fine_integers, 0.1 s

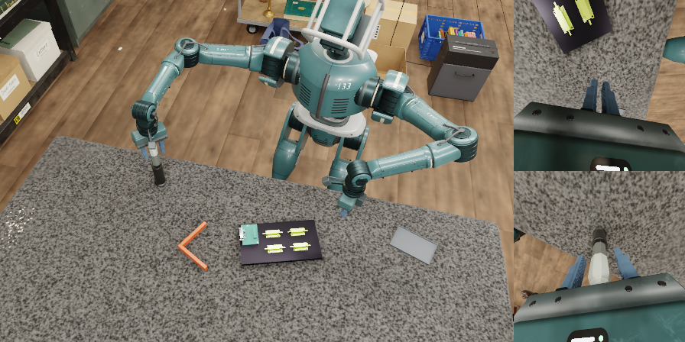R 490 -490 177, 0 0 -100, 83 -56 0, 52. L 420 208 171, 0 0 -100, -100 10 0, 10. Base. Camera 1258 232 1359, -57 -24 -79, -42 91 3
48963,-48974,17712,-27728,-14711,-11,5222,42014,20825,17141,21104,-23252,28,960,0,0,0

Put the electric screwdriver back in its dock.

48914,-49021,17657,-27724,-14698,-8,6016,42022,20797,17136,21105,-23251,26,980,-7,8,0
